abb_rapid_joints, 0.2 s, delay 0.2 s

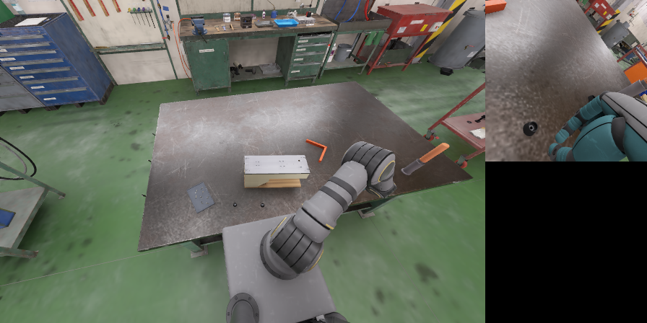R joints 56 57 -23 90 99 24 -98, 256 -502 819, 1 1 -100, 56 -83 0, 0, tips 14 31 102, 15 48 103, 5 38 52. Torso joints 587. Base. Camera 11 143 1551, 58 -12 -80, -20 -98 0
MoveAbsJ [55.8,56.5,-23.1,90.2,98.8,23.6,-97.8], vmax, fine, tool0;
g_MoveTo 0.0;
Set_thumb [14.5,31.3,102.1];
Set_index [14.7,47.8,103.1];
Set_middle [5.2,38.2,51.7];
Set_torso [587.5];
Set_base [0.0,0.0,0.0];

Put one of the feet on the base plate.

MoveAbsJ [56.0,57.5,-23.0,89.4,101.0,21.3,-97.0], vmax, fine, tool0;
Set_thumb [15.0,34.8,101.1];
Set_index [15.2,44.3,102.1];
Set_middle [5.2,37.5,52.2];
Set_base [0.0,0.2,0.0];
